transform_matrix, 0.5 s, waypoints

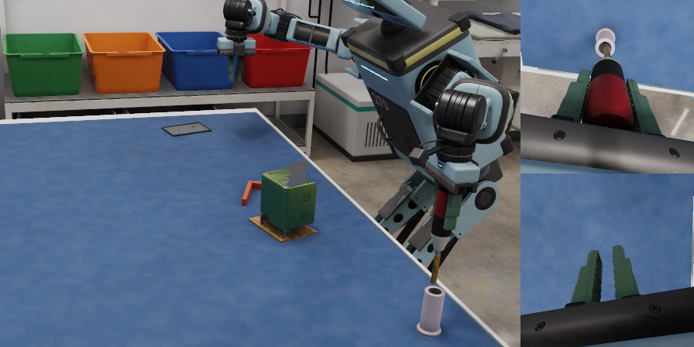R 499 -300 241, 0 -1 -100, -100 3 0, 14. L 395 774 246, 0 0 -100, -5 -100 0, 37. Base. Camera 1117 1828 807, -30 -88 -37, -95 30 5
right matrix: -0.026 -1.000 -0.003 0.499 -1.000 0.026 -0.012 -0.300 0.013 0.003 -1.000 0.241; gripper: 0.014
left matrix: 0.999 -0.048 0.002 0.395 -0.048 -0.999 0.001 0.774 0.002 -0.002 -1.000 0.246; gripper: 0.037
base: 0.000 0.000 0.000

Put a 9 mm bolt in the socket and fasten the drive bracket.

right matrix: -0.025 -1.000 -0.003 0.499 -1.000 0.025 -0.012 -0.300 0.012 0.003 -1.000 0.241
left matrix: 0.845 -0.533 -0.043 0.444 -0.532 -0.846 0.031 0.731 -0.053 -0.003 -0.999 0.264; gripper: 0.000
